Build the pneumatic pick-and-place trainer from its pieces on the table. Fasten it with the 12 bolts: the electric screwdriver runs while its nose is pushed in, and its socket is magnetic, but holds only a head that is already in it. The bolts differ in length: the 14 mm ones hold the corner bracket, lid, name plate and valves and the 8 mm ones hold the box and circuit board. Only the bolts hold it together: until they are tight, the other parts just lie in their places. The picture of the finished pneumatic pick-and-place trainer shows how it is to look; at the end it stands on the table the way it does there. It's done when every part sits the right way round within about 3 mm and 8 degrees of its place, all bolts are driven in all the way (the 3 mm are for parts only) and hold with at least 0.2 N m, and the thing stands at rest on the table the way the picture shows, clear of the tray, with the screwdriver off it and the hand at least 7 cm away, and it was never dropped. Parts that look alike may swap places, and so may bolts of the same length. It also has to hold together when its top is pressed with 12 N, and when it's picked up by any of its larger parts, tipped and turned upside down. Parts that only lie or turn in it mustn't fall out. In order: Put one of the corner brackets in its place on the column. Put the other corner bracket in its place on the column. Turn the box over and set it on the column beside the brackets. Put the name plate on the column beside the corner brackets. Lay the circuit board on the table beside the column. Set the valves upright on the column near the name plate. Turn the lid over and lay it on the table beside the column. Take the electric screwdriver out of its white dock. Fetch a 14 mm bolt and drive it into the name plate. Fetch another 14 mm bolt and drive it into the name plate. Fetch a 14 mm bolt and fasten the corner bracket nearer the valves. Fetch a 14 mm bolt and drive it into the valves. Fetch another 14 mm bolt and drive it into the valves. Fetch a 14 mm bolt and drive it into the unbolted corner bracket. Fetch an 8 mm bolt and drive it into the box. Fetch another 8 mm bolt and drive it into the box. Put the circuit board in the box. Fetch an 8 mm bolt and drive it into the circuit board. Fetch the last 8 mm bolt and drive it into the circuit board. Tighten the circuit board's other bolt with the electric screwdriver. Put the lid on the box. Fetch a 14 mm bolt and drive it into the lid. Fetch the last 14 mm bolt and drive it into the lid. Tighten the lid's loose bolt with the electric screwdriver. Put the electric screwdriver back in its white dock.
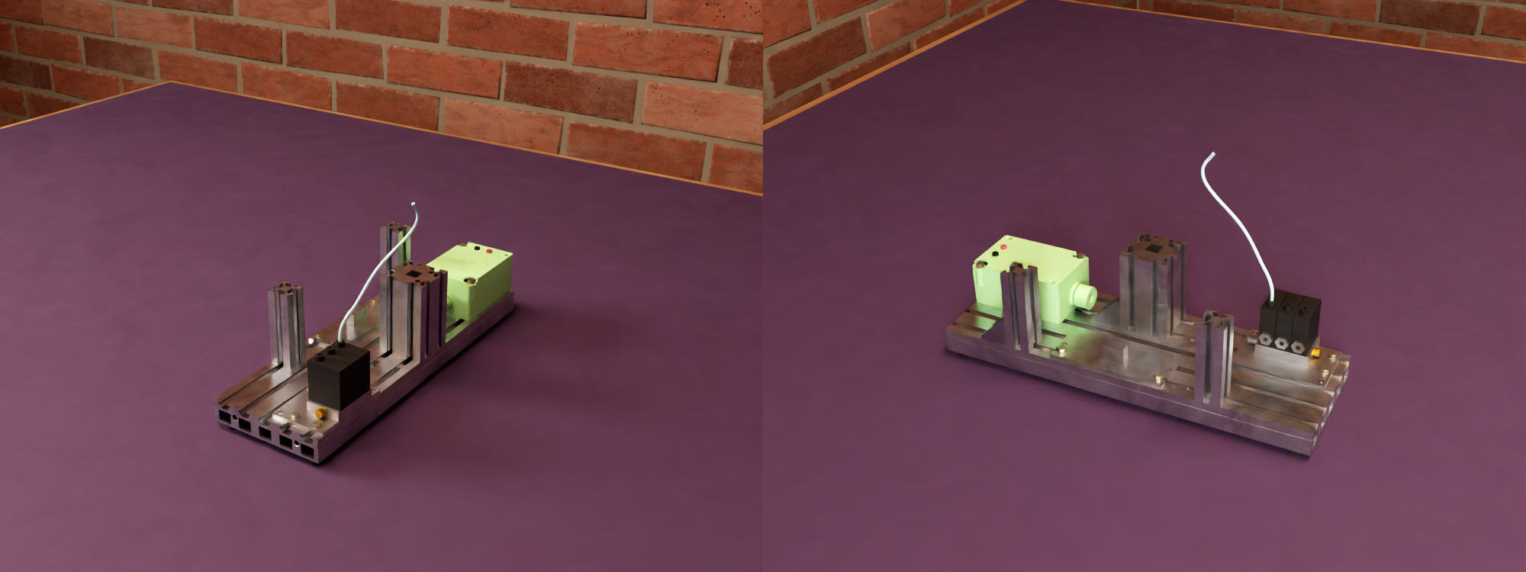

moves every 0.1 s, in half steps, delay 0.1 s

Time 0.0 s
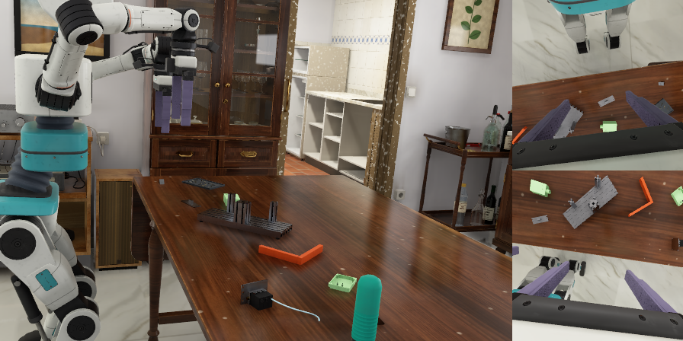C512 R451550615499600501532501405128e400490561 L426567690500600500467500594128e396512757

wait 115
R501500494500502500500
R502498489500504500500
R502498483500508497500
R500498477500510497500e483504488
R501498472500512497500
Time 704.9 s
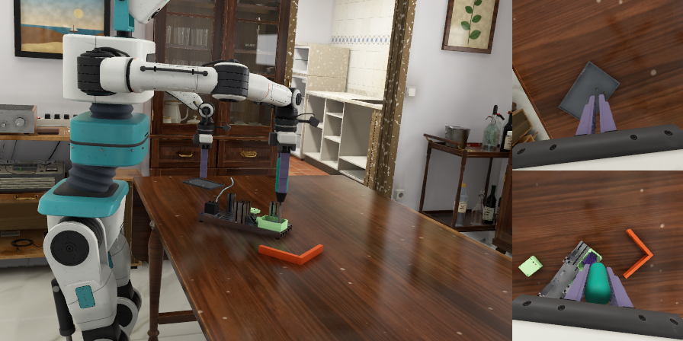C512 R525597630500600501507501400037e486518567 L455625773499600499516500401008e392518767

hold
R501506502
hold
hold
hold
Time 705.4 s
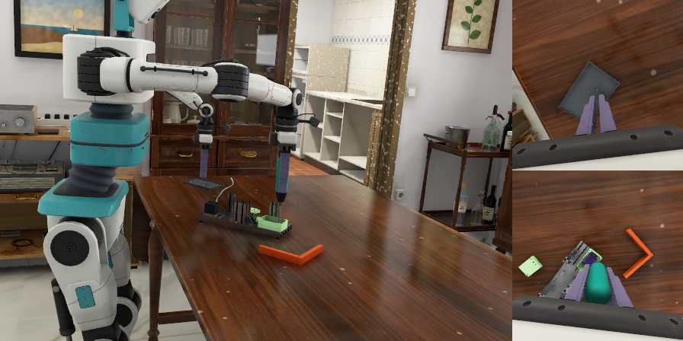C512 R525597630500600500507500400037e486518567 L455625773499600499516500401008e392518767

hold
R498506501
hold
hold
hold
R499506498
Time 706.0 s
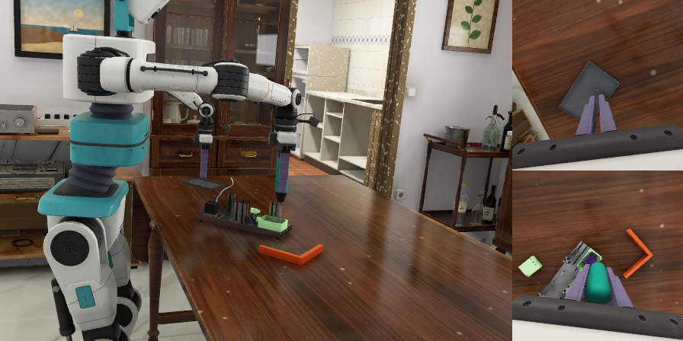C512 R525597630500600500507500400037e486518567 L455625773499600499516500401008e392518767

hold
R502506499
hold
hold
R503506500
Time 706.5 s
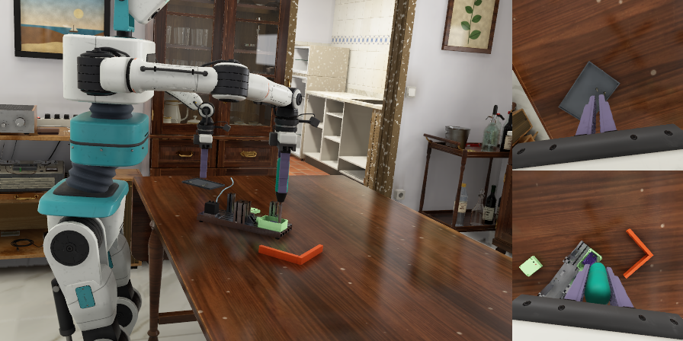C512 R525597630500600501507501400037e486518567 L455625773499600499516500401008e392518767

hold
R501506502
hold
R500506503
hold
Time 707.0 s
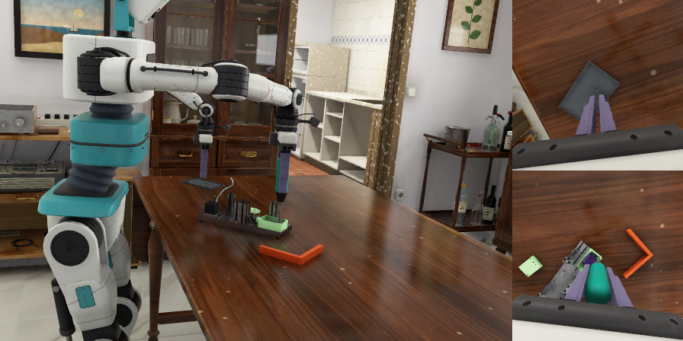C512 R525597630500600500507500400037e486518567 L455625773499600499516500401008e392518767

R498506501
hold
R499502498
R500500500
R500500500
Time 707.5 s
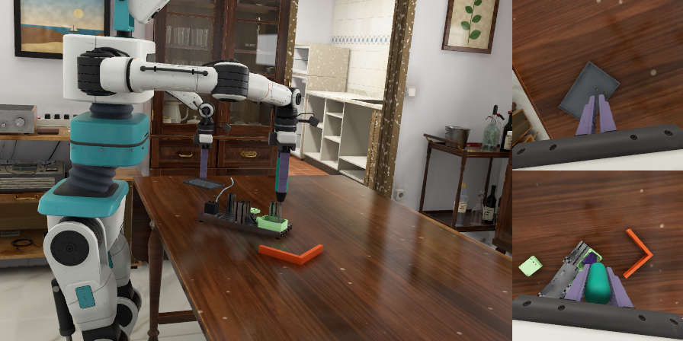C512 R525597630500600501507501400037e486518567 L455625773499600499516500401008e392518767

hold
hold
hold
hold
hold
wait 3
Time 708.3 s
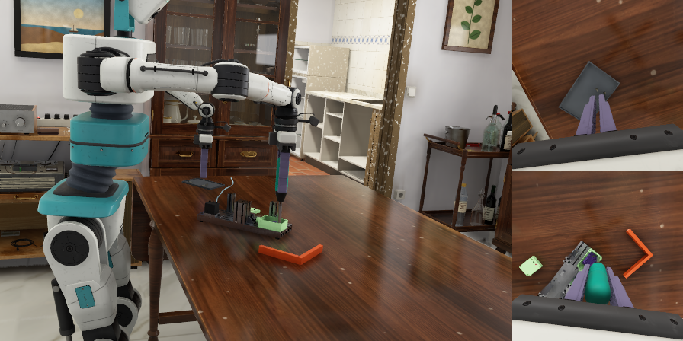C512 R525597630500600501507501400037e486518567 L455625773499600499516500401008e392518767

R500498500
R500494500
hold
R501492502
hold
